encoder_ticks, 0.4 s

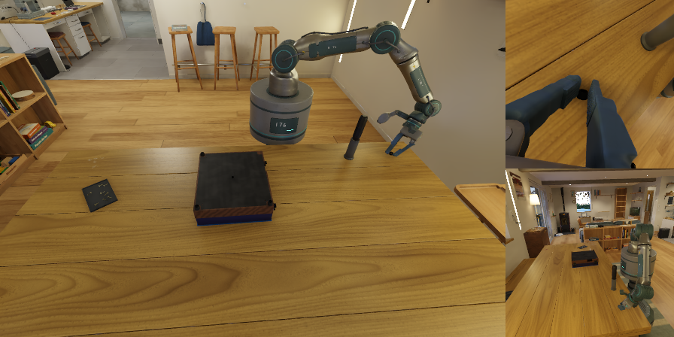R joints -67 68 71 -26 66 -47, 353 499 784, 23 -48 -85, -79 -60 13, 16. Torso joints 208. Base. Camera 1202 -250 1467, -74 7 -67, 7 100 2
1288,2820,2850,1752,2802,1518,16,208,0,0,2048

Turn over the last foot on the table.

1228,2900,2760,1617,2951,1593,12,208,0,0,2048
